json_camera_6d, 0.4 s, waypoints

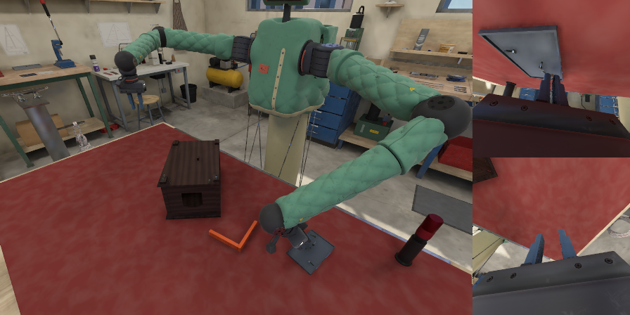R -493 -255 1067, 0 83 56, -100 4 -7, 30. L 240 277 739, 63 49 60, -34 -53 78, 6. Base. Camera 1434, 1 -83 -56
{"right": {"position": [-0.493, -0.255, 1.067], "rotation": [0.078, 0.560, -0.825, -0.997, 0.042, -0.066], "gripper": 0.030}, "left": {"position": [0.240, 0.277, 0.739], "rotation": [-0.696, 0.699, 0.167, -0.341, -0.525, 0.780], "gripper": 0.006}, "base": [0.000, 0.000, 0.000]}

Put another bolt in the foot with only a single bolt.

{"right": {"position": [-0.493, -0.256, 1.068], "rotation": [0.078, 0.560, -0.825, -0.997, 0.044, -0.064], "gripper": 0.030}, "left": {"position": [0.138, 0.180, 0.734], "rotation": [-0.873, 0.444, -0.201, -0.411, -0.447, 0.794], "gripper": 0.000}, "base": [0.000, 0.000, 0.000]}
